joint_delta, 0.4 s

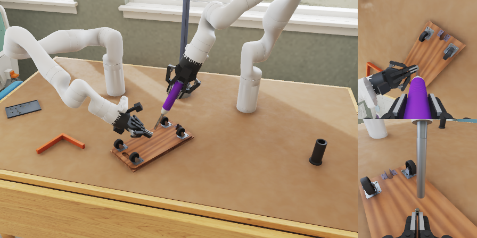R joints -30 77 -68 103 27 38 78, 435 -50 62, -26 72 -64, 94 34 0, 2. L joints -32 28 -80 114 24 38 124, 397 61 249, 15 -42 -89, 4 91 -42, 36. Camera 1430 303 868, -80 -18 -57, -22 98 0

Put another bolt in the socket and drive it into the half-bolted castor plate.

R500499500500500500500498 L504500504501503495498490
